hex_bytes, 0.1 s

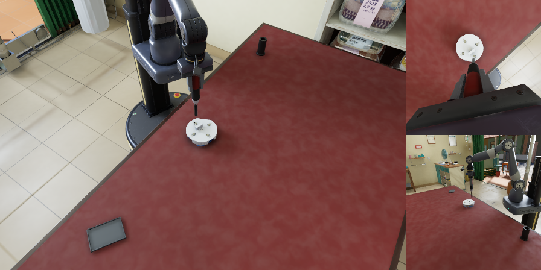R -26 727 801, 0 100 0, -92 0 -40, 31. Base. Camera 966, 0 78 62, 100 0 0

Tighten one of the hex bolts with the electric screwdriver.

81281187E800800800FFF800800800
